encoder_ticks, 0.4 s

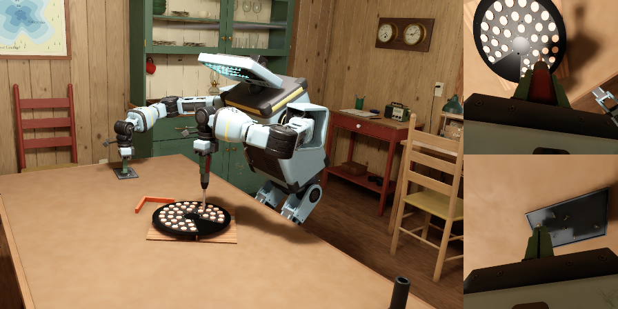R joints 109 51 -94 75 -93 77 37, 582 -388 37, 0 0 -100, -20 -98 0, 2. L joints 121 40 -83 113 -86 96 13, 459 161 199, 0 0 -100, -86 -50 0, 32. Torso joints 385. Base. Camera 1226 1461 719, -54 -79 -29, -84 55 6
3287,2624,978,2907,989,2929,2468,2,3420,2502,1098,3330,1074,3144,2196,32,385,0,0,2048

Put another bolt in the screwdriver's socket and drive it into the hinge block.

3286,2623,978,2905,989,2929,2467,0,3413,2502,1095,3329,1066,3140,2195,0,385,0,0,2048
